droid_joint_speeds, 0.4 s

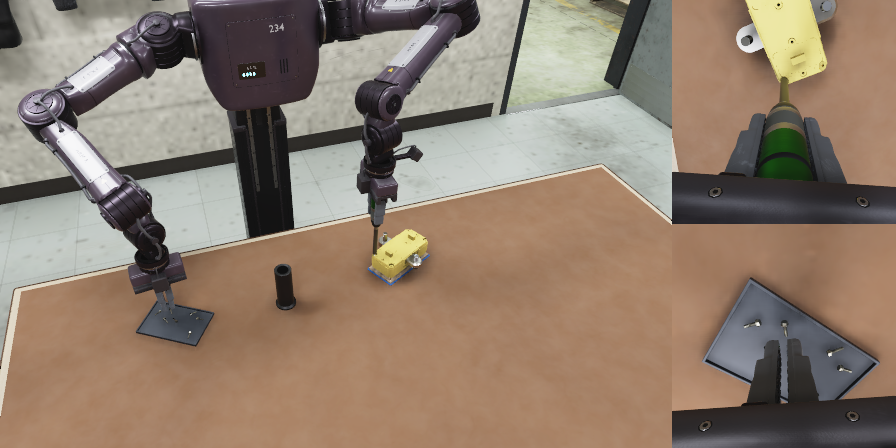R joints 60 62 -82 92 -68 -16 110, 461 -335 800, 7 1 -100, -11 99 1, 5. L joints 110 36 -121 104 -67 12 66, 471 162 943, -1 -2 -100, 100 -1 -1, 29. Torso joints 751. Base. Camera 1359 -214 1736, -72 23 -65, 31 95 -1

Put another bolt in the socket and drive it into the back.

[0.00, -0.01, 0.00, -0.01, 0.00, 0.00, 0.00, 0.93, -0.03, 0.00, -0.01, -0.02, 0.02, -0.02, -0.01, 1.00, 0.000, 0.000, 0.000, 0.000]
